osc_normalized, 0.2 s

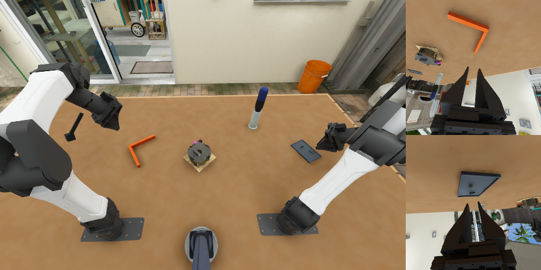R 348 -529 818, 46 54 -70, -76 65 0, 20. L 372 322 944, 32 -38 -87, 78 63 1, 21. Camera -82 -2 1403, 66 -2 -75, -3 -100 0

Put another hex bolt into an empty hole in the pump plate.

[0.005, -0.003, -0.064, 0.001, -0.005, 0.019, 0.37, 0.000, 0.000, 0.000, 0.000, 0.000, 0.000, 0.45]
